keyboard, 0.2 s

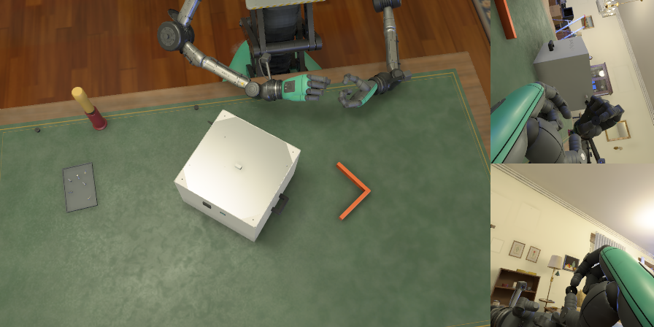R 246 1134 691, 95 30 8, 31 -89 -32, 4, tips 18 33 106, 18 59 108, 7 44 68, -10 41 61, -21 40 55. L 291 1169 707, -89 -43 17, 28 -22 93, 12, tips 17 -28 106, 17 -67 108, 7 -43 74, -10 -40 66, -21 -39 60. Base. Camera 1296, 0 93 36, 100 0 0

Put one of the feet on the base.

R> a31 r21 s22 k2 e13 j3 x2 L> x1
